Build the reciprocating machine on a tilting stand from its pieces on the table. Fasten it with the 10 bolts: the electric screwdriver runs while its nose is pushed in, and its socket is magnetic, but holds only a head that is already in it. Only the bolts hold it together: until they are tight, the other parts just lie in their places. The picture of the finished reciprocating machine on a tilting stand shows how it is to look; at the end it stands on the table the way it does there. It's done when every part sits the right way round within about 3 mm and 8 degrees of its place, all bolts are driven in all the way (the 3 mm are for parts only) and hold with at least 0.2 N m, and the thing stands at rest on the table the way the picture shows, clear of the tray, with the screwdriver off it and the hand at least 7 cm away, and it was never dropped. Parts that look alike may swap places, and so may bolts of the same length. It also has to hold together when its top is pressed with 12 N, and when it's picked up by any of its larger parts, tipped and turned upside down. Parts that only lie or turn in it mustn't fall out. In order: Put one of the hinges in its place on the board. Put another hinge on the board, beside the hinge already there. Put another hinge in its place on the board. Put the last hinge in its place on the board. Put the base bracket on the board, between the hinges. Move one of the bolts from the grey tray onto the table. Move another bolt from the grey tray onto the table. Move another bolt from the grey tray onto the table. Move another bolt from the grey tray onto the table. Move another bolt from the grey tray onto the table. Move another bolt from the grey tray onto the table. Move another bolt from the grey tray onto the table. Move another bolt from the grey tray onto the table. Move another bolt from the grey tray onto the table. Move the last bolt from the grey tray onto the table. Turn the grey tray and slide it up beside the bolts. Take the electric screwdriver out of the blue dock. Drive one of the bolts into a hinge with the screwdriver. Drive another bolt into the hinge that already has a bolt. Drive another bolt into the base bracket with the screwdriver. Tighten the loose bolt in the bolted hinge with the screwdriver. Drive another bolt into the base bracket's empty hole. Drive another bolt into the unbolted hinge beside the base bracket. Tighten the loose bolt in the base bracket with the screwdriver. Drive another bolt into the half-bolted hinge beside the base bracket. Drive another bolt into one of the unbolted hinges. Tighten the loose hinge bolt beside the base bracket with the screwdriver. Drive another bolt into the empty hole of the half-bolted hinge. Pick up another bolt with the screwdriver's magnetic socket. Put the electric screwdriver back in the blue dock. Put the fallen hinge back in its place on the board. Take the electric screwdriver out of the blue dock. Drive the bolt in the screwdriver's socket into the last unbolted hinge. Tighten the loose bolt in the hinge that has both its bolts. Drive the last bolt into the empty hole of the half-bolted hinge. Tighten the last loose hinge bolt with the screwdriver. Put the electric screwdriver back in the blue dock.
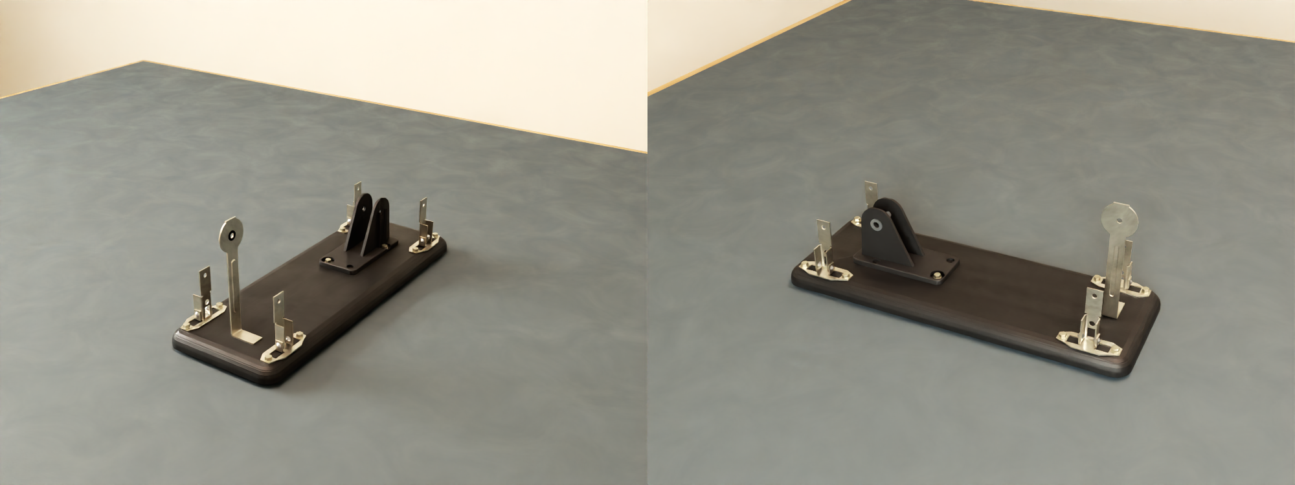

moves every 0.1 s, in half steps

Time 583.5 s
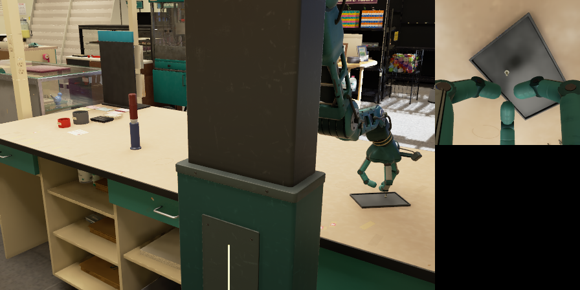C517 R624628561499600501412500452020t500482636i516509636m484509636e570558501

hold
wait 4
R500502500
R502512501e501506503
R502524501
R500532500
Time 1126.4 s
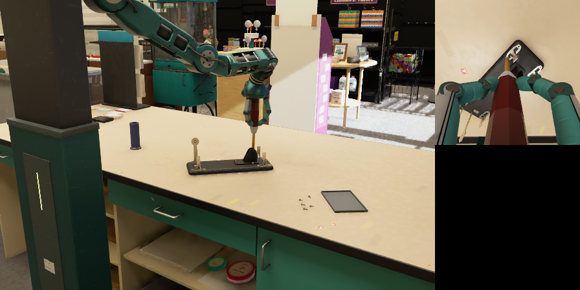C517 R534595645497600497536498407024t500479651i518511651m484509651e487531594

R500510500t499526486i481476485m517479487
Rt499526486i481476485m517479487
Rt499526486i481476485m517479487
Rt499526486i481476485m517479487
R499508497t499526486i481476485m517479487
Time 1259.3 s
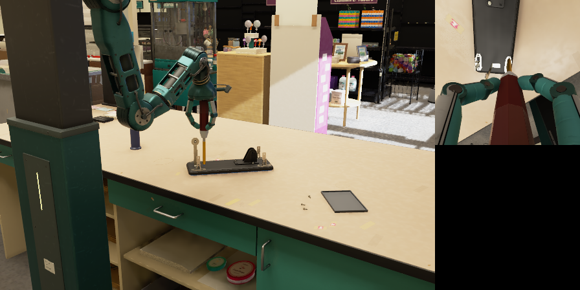C517 R488591616501600500473500404024t500481651i521512651m485509651e439569565

R498512493t502514493i461489476m528494484
R501506498501500498500t502514493i461489476m528494484
Rt502514493i461489476m528494484
Rt502514493i461489476m528494484
Rt502514493i461489476m528494484
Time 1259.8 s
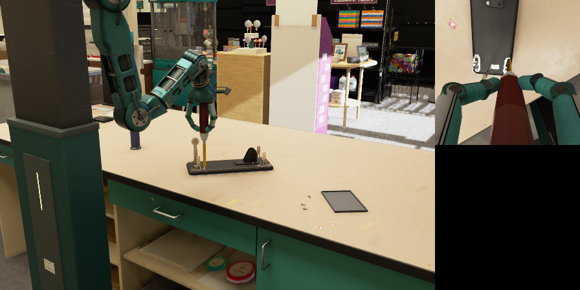C517 R488592616501600501473501404024t500481651i521512651m485509651e438569564

Rt502514493i461489476m528494484
Rt502514493i461489476m528494484
Rt502514493i461489476m528494484
Rt502514493i461489476m528494484
Rt502514493i461489476m528494484
Rt502514493i461489476m528494484
Rt502514493i461489476m528494484
Rt502514493i461489476m528494484
Rt502514493i461489476m528494484
Rt502514493i461489476m528494484
Rt502514493i461489476m528494484
Rt502514493i461489476m528494484
Rt502514493i461489476m528494484
Rt502514493i461489476m528494484
Rt502514493i461489476m528494484
Rt502514493i461489476m528494485
Rt502514493i461489476m528494485
Rt502514493i461489476m528494484
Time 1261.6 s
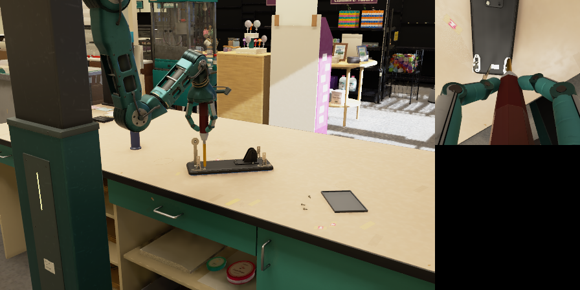C517 R488592616501600501473501404024t500481651i521512651m485509651e438569564

R499498502t502514493i461489476m528494484
R501498503t502514493i461489476m528494484
R501500503t502514493i461489476m528494484
Rt502514493i461489476m528494484
R500502500t502514493i461489476m528494484
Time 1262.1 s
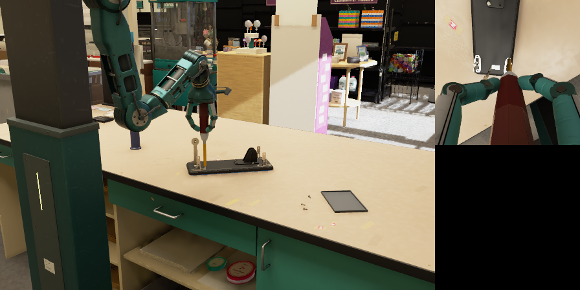C517 R488592616502600501473501404024t500481651i521512651m485509651e438569564

R500504500t502514493i461489476m528494484
R500506500t502514493i461489476m528494484
R498506499t502514493i461489476m528494484
R498508499t502514493i461489476m528494484
Rt502514493i461489476m528494484
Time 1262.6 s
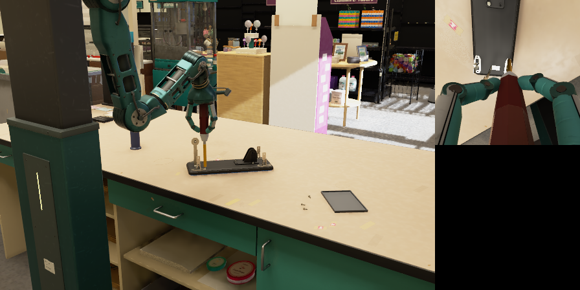C517 R488593616502600501473501404024t500481651i521512651m485509651e437569564

Rt502514493i461489476m528494484
Rt502514493i461489476m528494485
Rt502514493i461489476m528494485
Rt502514493i461489476m528494485
Rt502514493i461489476m528494485
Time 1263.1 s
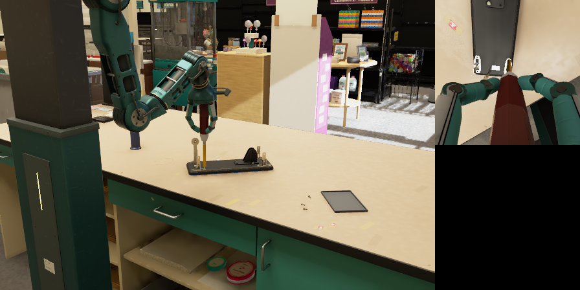C517 R488593616502600501473501404024t500481651i521512651m485509651e437569563

Rt502514493i461489476m528494485
Rt502514493i461489476m528494485
Rt502514493i461489476m528494485
Rt502514493i461489476m528494485
Rt502514493i461489476m528494485
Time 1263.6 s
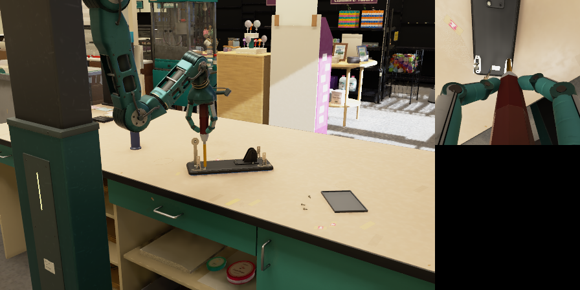C517 R488593616502600501473501404024t500481651i521512651m485509651e437569563

Rt502514493i461489476m528494485
Rt502514493i461489476m528494485
Rt502514493i461489476m528494485
Rt502514493i461489476m528494485
Rt502514493i461489476m528494485
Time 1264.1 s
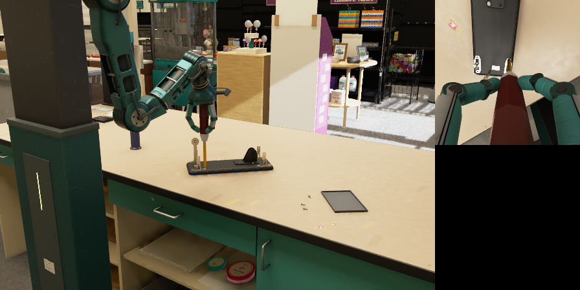C517 R488593616502600501473501404024t500481651i521512651m485509651e437569563

Rt502514493i461489476m528494485
R500504500t502514493i461489476m528494485
R500500500t502514493i461489476m528494485
R500494500t502514493i461489476m528494485
R500488500t502514493i461489476m528494484
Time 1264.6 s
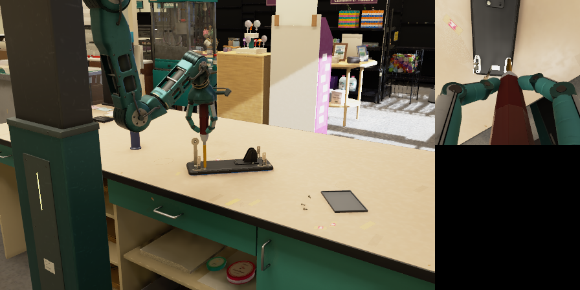C517 R488593616501600501473501404024t500481651i521512651m485509651e437569564

R500490500t502514493i461489476m528494484
Rt502514493i461489476m528494484
R500496500t502514493i461489476m528494484
Rt502514493i461489476m528494484
Rt502514493i461489476m528494484
Rt502514493i461490476m528494484
Rt502514493i461490476m528494484
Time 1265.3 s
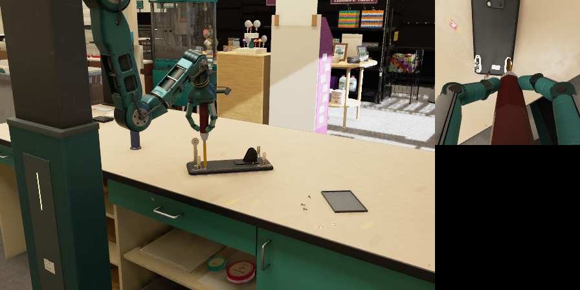C517 R488592616501600501473501404024t500481651i521512651m485509651e438569564

Rt502514493i461490476m528494484
Rt502514493i461490476m528494484
Rt502514493i461490476m528494484
Rt502514493i461490476m528494484
Rt502514493i461490476m528494484
Rt502514493i461490476m528494484
Rt502514493i461490476m528494484
Rt502514493i461490476m528494484
Rt502514493i461490476m528494484
Rt502514493i461490476m528494484
Rt502514493i461490476m528494484
Rt502514493i461490476m528494484
Rt502514493i461490476m528494484
Rt502514493i461490476m528494484
Rt502514493i461490476m528494484
Rt502514493i461490476m528494484
Rt502514493i461490476m528494484
Rt502514493i461490476m528494484
R497498497t502514493i461490476m528494484
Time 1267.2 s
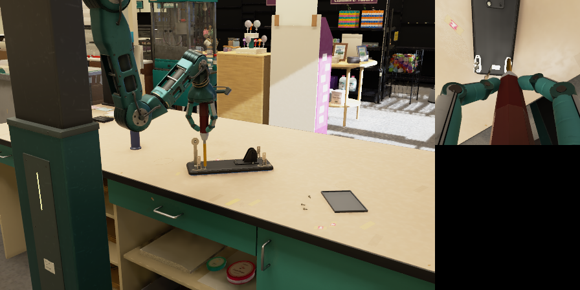C517 R488592616501600501473501404024t500481651i521512651m485509651e438569564

R495498496t502514493i461490476m528494484
R497500497t502514493i461490476m528494484
Rt502514493i461490476m528494484
R500502500t502514493i461490476m528494484
R500504500t502514493i461490476m528494484
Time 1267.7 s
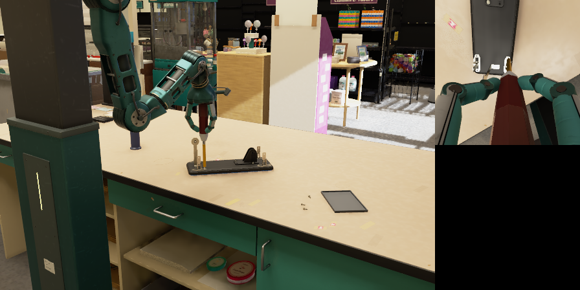C517 R487593616502600501472501404024t500481651i521512651m485509651e437569563

R500504500t502514493i461490476m528494484
R500506500t502514493i461490476m528494484
Rt502514493i461490476m528494484
R500506500t502514493i461490476m528494484
Rt502514493i461490477m528494485
Rt502514493i461490477m528494485
Rt502514493i461490477m528494485
Rt502514493i461490477m528494485
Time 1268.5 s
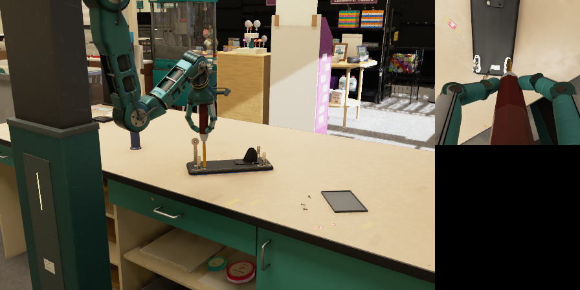C517 R488593616502600501473501404024t500481651i521512651m485509651e437569563

Rt502514493i461490477m528494485
Rt502514493i461490477m528494485
Rt502514493i461490477m528494485
Rt502514493i461490477m528494485
Rt502514493i461490477m528494485
Rt502514493i461490477m528494485
Rt502514493i461490477m528494485
Rt502514493i461490477m528494485
Rt502514493i461490477m528494485
Rt502514493i461490477m528494485
Rt502514493i461490477m528494485
Rt502514493i461490477m528494485
Rt502514493i461490477m528494485
R498500499t502514493i461490477m528494485
R498496499t502514493i461490477m528494485
R500494500t502514493i461490477m528494485
R500494500t502514493i461490476m528494484
Rt502514493i461490476m528494484
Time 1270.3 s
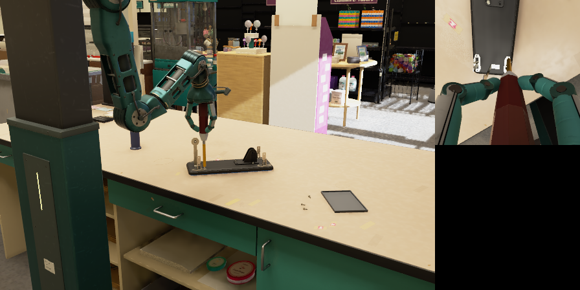C517 R487592616501600501473501404024t500481651i521512651m485509651e437569564

Rt502514493i461490476m528494484
R501498498t502514493i461490476m528494484
R501502498t502514493i461490476m528494484
R500504500t502514493i461490476m528494484
R500504500t502514493i461490476m528494484
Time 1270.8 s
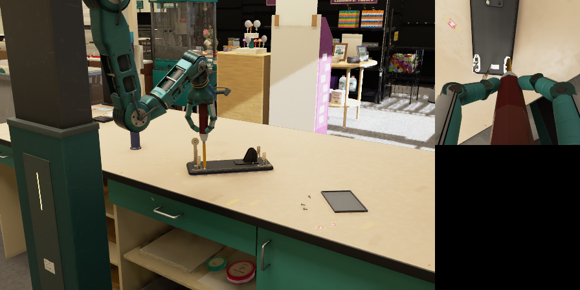C517 R488593616502600501472501404024t500481651i521512651m485509651e437569563

R500506500t502514493i461490476m528494484
R500508500t502514492i461490476m528494484
Rt502514493i461490477m528494485
Rt502514493i461490477m528494485
Rt502514493i461490476m528494484
Rt502514493i461490476m528494484
Rt502514493i461490476m528494484
Rt502514493i461490476m528494484
Rt502514493i461490476m528494484
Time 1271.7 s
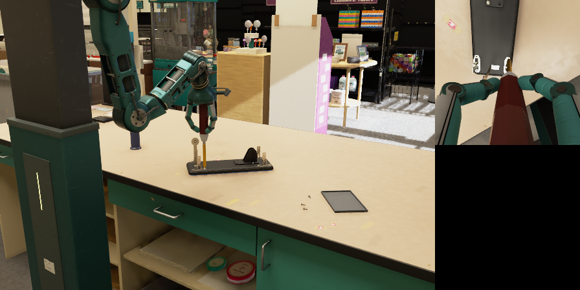C517 R488593616502600501473501404024t500481651i521512651m485509651e437569563

Rt502514493i461490477m528494485
Rt502514493i461490477m528494485
Rt502514493i461490476m528494484
Rt502514493i461490476m528494484
Rt502514493i461490476m528494484
Rt502514493i461490476m528494484
Rt502514493i461490476m528494484
Rt502514493i461490476m528494484
Rt502514493i461490476m528494484
Rt502514493i461490476m528494484
Rt502514493i461490476m528494484
Rt502514493i461490476m528494484
R498502499t502514493i461490476m528494484
R498498499t502514493i461490476m528494484
R500496500t502514493i461490476m528494484
R500496500t502514493i461490476m528494484
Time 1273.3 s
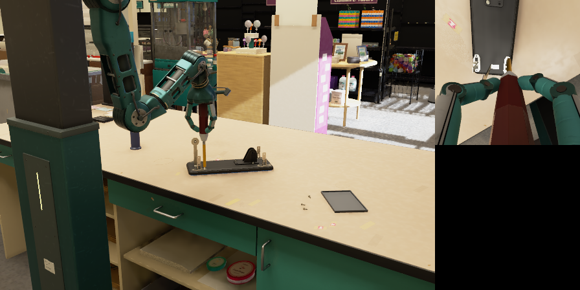C517 R488593616502600501473501404024t500481651i521512651m485509651e437569563

R500494500t502514493i461490476m528494484
Rt502514493i461490476m528494484
R502496501t502514493i461490476m528494484
R502500501t502514493i461490476m528494484
R500502500t502514493i461490476m528494484
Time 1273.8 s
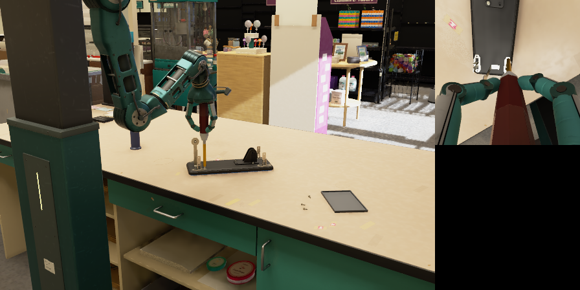C517 R488592616501600501473501404024t500481651i521512651m485509651e438569564

R498504499t502514493i461490476m528494484
R500504500t502514493i461490476m528494484
R500506500t502514493i461490476m528494484
R500508500t502514493i461490476m528494484
Rt502514493i461490476m528494484
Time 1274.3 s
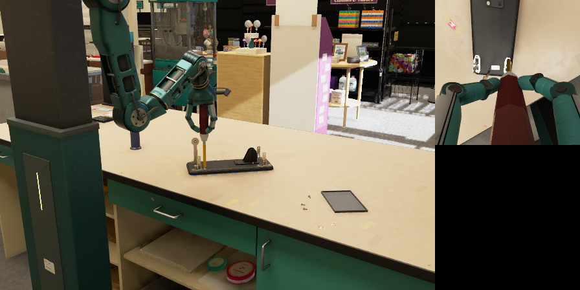C517 R488593616502600501473501404024t500481651i521512651m485509650e437569563

Rt502514493i461490476m528494484
Rt502514493i461490476m528494485
Rt502514493i461490476m528494485
Rt502514493i461490476m528494485
Rt502514493i461490476m528494485
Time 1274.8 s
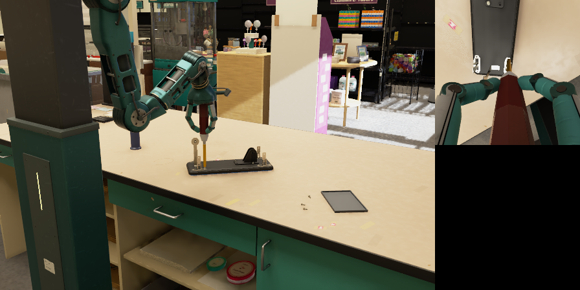C517 R488593616502600501473501404024t500481651i521512651m485509650e437569563

Rt502514493i461490476m528494484
Rt502514493i461490476m528494484
Rt502514493i461490476m528494485
Rt502514493i461490476m528494485
Rt502514493i461490476m528494485
Rt502514493i461490476m528494484
Rt502514493i461490476m528494484
Rt502514493i461490476m528494485
Rt502514493i461490476m528494485
Rt502514493i461490476m528494485
Rt502514493i461490476m528494485
Rt502514493i461490476m528494485
R498500499t502514493i461490476m528494484
R498496499t502514493i461490476m528494485
R500494500t502514493i461490476m528494485
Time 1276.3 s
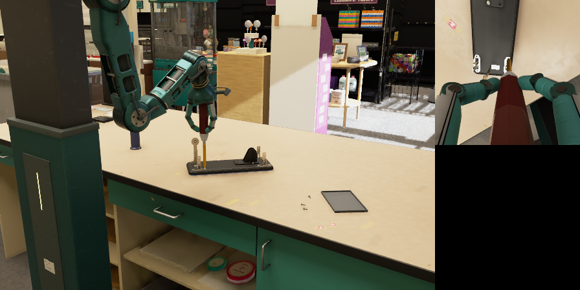C517 R488593616502600501473501404024t500481651i521512651m485509651e437569563

R500494500t502514493i461489476m528494484
R501494498t502514493i461490476m528494484
Rt502514493i461490476m528494484
R501498498t502514493i461490476m528494484
R500500500t502514493i461490476m528494484
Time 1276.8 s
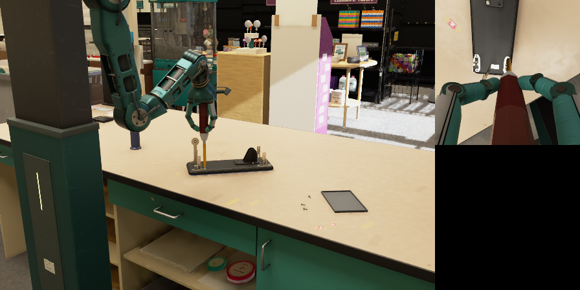C517 R488592616501600501473501404024t500481651i521512651m485509651e438569564

R500504500t502514493i461490476m528494484
R500504500t502514493i461490476m528494484
R500504500t502514493i461490476m528494484
R500508500t502514493i461490476m528494484
Rt502514493i461490476m528494484
